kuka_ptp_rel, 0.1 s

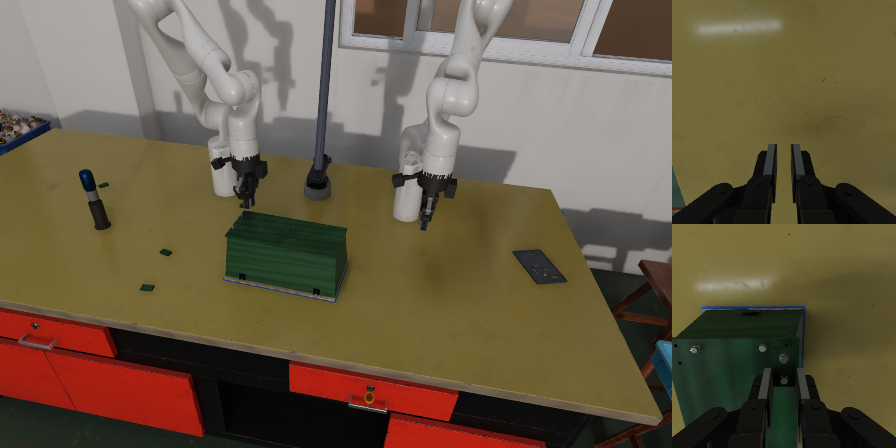R joints -8 31 -60 108 31 60 22, 378 -118 186, 0 0 -100, -100 6 0, 17. L joints -41 19 -47 105 16 62 82, 430 359 231, 0 -1 -100, -100 6 0, 11. Camera 1310 262 809, -81 -11 -58, -17 98 5

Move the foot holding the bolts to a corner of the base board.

R: GRIP(0.0)
